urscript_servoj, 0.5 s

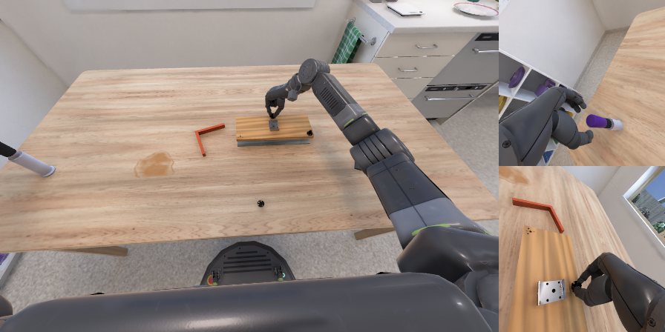R joints 69 21 -48 54 73 -68 -36, 659 -135 76, 1 1 -100, 58 82 1, 0, tips 15 37 124, 16 56 126, 6 45 63, -10 43 56, -22 41 51. L joints 95 68 -57 49 46 -88 32, 472 728 274, -9 -4 -100, -48 -88 8, 45, tips 14 -17 124, 24 -76 126, 6 -77 126, -10 -40 66, -21 -40 59. Torso joints 240. Base. Head -3 53. Camera 110 -2 553, 53 -4 -85, -6 -100 1
servoj([1.2130, 0.3634, -0.8340, 0.9469, 1.2671, -1.1882, -0.6301]) # right
rq_move(255) # right
set_thumb([0.015, 0.037, 0.124]) # right
set_index([0.016, 0.056, 0.126]) # right
set_middle([0.006, 0.045, 0.063]) # right
set_ring([-0.010, 0.043, 0.056]) # right
set_little([-0.022, 0.041, 0.051]) # right
servoj([1.6515, 1.1846, -1.0005, 0.8540, 0.8051, -1.5377, 0.5633]) # left
rq_move(136) # left
set_thumb([0.014, -0.017, 0.124]) # left
set_index([0.024, -0.076, 0.126]) # left
set_middle([0.006, -0.077, 0.126]) # left
set_ring([-0.010, -0.040, 0.066]) # left
set_little([-0.021, -0.040, 0.059]) # left
set_torso([0.240])
set_base([0.000, 0.000, 0.0000])
set_head([-0.0590, 0.9224])

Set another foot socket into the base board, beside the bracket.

servoj([1.2046, 0.3612, -0.8336, 0.9421, 1.2655, -1.1795, -0.6377]) # right
set_thumb([0.017, 0.046, 0.121]) # right
set_index([0.017, 0.047, 0.123]) # right
set_ring([-0.011, 0.043, 0.056]) # right
set_little([-0.021, 0.041, 0.051]) # right
rq_move(137) # left
set_thumb([0.015, -0.017, 0.124]) # left
set_base([0.000, 0.000, -0.0001])
